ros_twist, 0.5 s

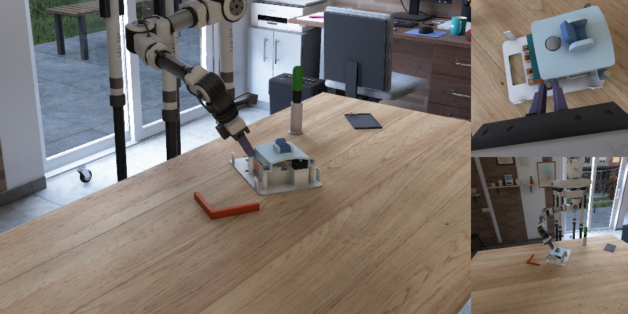R 599 -352 81, 27 42 -87, 84 -54 1, 13. Base. Camera 1662 -1781 779, -57 73 -37, 79 61 0

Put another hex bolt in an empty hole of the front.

twist: {linear: {x: 0.000, y: 0.000, z: -0.003}, angular: {x: 0.01, y: 0.02, z: 0.00}}
gripper: {position: 0.028}
cmd_vel: {linear: {x: 0.000, y: 0.000}, angular: {z: 0.000}}
